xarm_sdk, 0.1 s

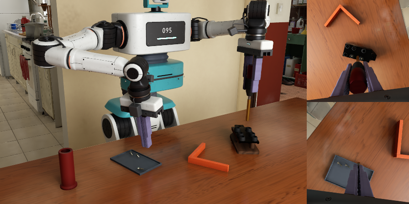R 416 -285 62, -9 19 -98, 91 41 0, 3. L 528 78 219, 0 0 -100, -97 26 0, 32. Base. Camera 1189 -802 480, -78 55 -29, 58 82 0
right.set_servo_cartesian([416.5, -285.0, 62.4, -179.9, -12.0, 114.3])
right.set_gripper_position(18)
left.set_servo_cartesian([528.1, 78.0, 219.0, 179.8, -0.2, -105.0])
left.set_gripper_position(212)
base.move(0.0, 0.0, 0.0)

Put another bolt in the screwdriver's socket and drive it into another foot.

right.set_servo_cartesian([429.9, -238.6, 70.1, -180.3, -20.2, 105.9])
right.set_gripper_position(1)
left.set_servo_cartesian([527.5, 77.5, 220.0, 180.2, -1.9, -105.0])
left.set_gripper_position(146)
